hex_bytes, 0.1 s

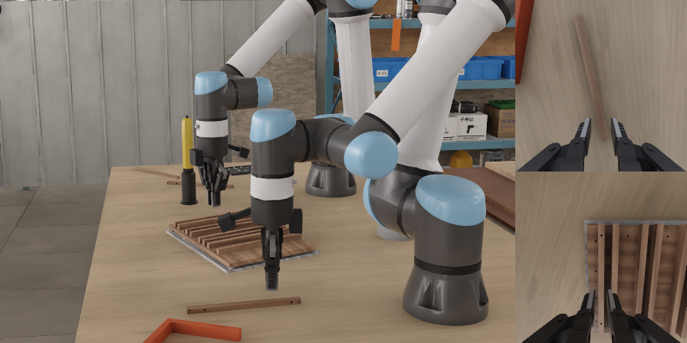R -109 456 1693, 1 100 1, 50 0 -86, 16. L 23 478 1229, -1 100 3, -1 -3 100, 28. Camera 539, 0 23 97, 100 0 0

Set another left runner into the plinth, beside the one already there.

800800800800800800D0A7E980182381D7FB762AC2
